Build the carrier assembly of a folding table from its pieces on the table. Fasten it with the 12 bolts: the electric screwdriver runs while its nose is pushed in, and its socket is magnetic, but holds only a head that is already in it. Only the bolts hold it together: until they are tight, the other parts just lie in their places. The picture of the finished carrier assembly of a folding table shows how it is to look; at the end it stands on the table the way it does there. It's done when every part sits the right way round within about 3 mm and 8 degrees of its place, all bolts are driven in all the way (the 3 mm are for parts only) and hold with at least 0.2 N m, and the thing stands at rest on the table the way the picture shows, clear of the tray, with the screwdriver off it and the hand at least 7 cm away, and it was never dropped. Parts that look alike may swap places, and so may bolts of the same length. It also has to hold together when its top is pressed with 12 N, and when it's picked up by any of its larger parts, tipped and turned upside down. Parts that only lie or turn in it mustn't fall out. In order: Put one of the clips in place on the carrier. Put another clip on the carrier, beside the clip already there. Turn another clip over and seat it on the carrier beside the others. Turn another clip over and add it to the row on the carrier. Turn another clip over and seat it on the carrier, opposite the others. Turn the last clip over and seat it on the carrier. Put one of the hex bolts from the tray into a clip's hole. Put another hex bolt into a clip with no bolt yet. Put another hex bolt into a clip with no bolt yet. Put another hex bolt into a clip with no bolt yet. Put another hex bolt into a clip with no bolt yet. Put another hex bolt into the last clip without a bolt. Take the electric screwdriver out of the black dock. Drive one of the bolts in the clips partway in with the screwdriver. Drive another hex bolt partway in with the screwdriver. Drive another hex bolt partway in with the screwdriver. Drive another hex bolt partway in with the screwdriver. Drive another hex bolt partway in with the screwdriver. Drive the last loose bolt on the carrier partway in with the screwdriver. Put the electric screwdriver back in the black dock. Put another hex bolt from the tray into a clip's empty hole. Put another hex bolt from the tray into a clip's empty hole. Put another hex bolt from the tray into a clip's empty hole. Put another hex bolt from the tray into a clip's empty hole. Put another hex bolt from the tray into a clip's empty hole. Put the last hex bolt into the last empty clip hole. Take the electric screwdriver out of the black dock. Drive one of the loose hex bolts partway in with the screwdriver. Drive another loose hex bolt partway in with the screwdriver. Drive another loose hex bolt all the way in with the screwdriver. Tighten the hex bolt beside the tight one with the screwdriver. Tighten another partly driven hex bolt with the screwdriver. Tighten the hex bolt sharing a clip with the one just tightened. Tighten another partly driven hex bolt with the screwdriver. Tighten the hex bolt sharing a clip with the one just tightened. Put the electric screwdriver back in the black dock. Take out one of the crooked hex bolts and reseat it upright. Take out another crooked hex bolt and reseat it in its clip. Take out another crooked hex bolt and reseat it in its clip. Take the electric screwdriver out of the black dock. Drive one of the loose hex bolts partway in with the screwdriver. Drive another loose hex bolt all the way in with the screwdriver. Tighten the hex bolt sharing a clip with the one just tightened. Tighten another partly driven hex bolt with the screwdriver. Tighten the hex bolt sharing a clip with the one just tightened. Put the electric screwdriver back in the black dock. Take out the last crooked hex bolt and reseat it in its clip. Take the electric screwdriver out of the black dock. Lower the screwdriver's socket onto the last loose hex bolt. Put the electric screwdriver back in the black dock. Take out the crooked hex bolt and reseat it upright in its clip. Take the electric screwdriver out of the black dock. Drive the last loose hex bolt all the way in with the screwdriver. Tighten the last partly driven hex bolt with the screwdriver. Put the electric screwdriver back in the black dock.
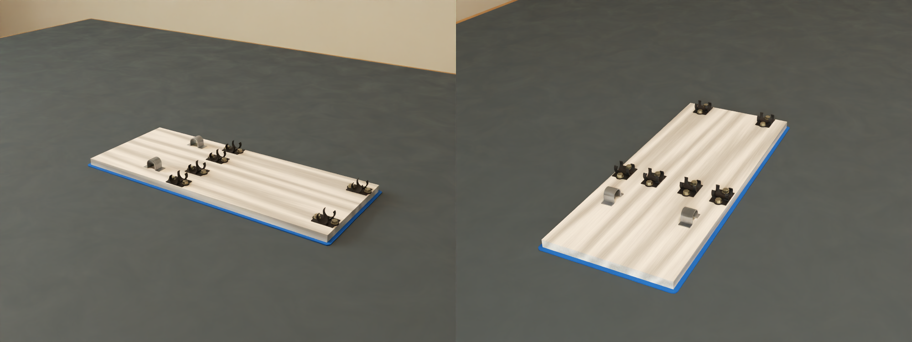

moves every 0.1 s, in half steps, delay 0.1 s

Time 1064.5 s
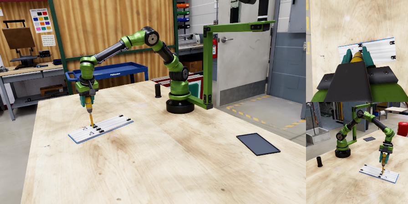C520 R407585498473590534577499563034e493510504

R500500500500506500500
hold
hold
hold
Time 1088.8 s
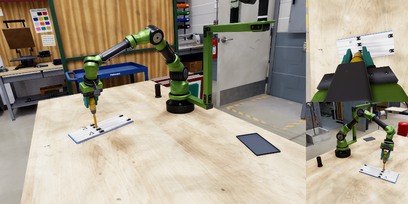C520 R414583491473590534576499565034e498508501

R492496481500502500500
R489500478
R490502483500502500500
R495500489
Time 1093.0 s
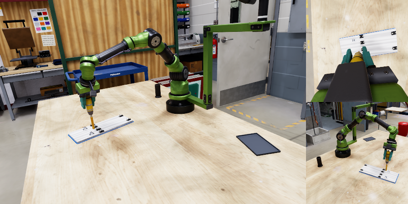C520 R412583486473590534577499564034e496512499

R516500478
R525498470
R523498471
R514498482
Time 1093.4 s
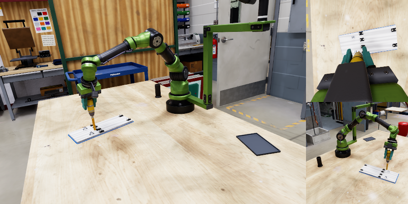C520 R416583482473590534577499564034e498512497

hold
hold
hold
hold
hold
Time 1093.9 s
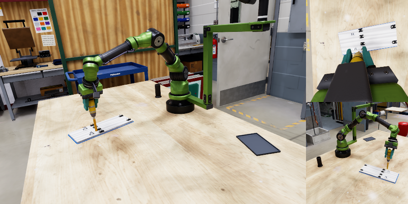C520 R417583480473590534577499564034e498512497

hold
hold
R502498499
hold
hold
R500500500
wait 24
R501500502
R502500503
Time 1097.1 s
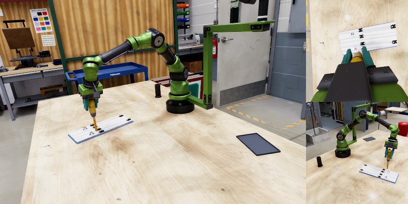C520 R417583480473590534577499564034e498512497

R504500505
hold
R502500503
R504500502
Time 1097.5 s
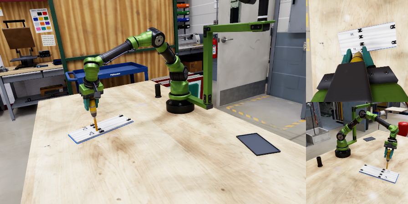C520 R418584481473590534577499564034e499511497

R505500504
hold
R502500503
R502500503
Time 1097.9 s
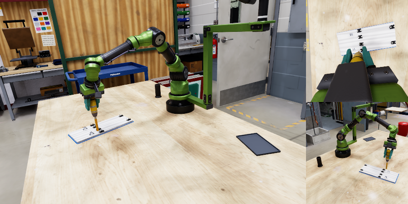C520 R418584482473590534577499563034e499510498

R504500505
R502500503
R502500503
R504500502
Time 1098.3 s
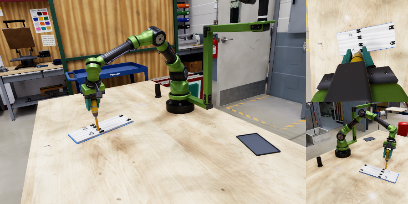C520 R419584483473590534577499564034e500510498

R504500502
R504502505
hold
R502500503
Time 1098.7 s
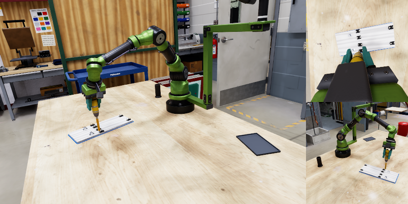C520 R419585483473590534577499564034e501509498

R502500503
R502500503
hold
hold
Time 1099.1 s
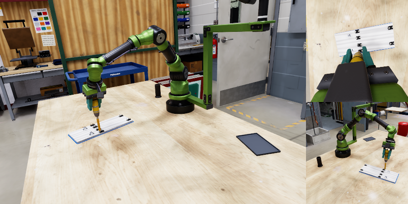C520 R420585484473590534577499564034e501509499

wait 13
R500502500
R500506500
R500506500
R500504500
R498502501500502500500
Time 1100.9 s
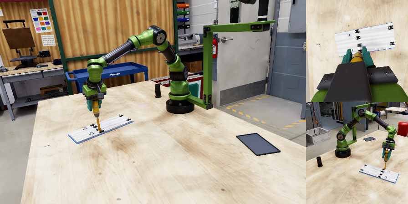C520 R420586484473590534577499563034e501509498

R500504500500504500500
R500504500
hold
hold
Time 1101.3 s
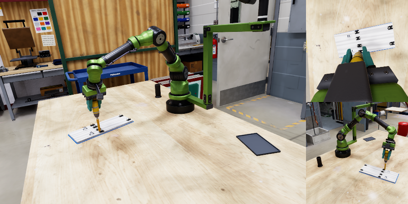C520 R419586484474590536578498562034e500510498

hold
hold
hold
hold
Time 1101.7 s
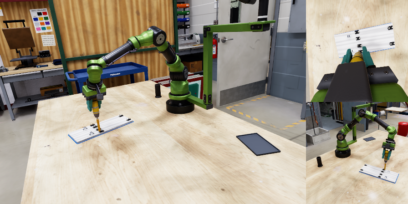C520 R419586484473590536578498562034e500510498

hold
hold
hold
hold
